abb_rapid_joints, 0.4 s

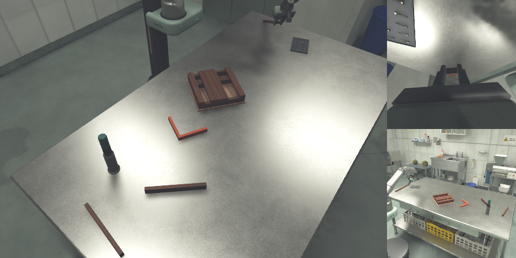R joints -9 58 13 54 13 83 58, 634 246 104, -33 31 -89, -69 -72 0, 27. Torso joints 430. Base. Camera 1244 -1266 933, -42 51 -75, 77 64 0
MoveAbsJ [-9.1,57.7,12.9,53.6,12.6,83.0,58.3], vmax, fine, tool0;
g_MoveTo 26.8;
Set_torso [430.5];
Set_base [0.0,0.0,0.0];

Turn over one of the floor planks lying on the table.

MoveAbsJ [-14.4,55.0,6.8,63.1,4.9,67.5,60.6], vmax, fine, tool0;
g_MoveTo 0.0;
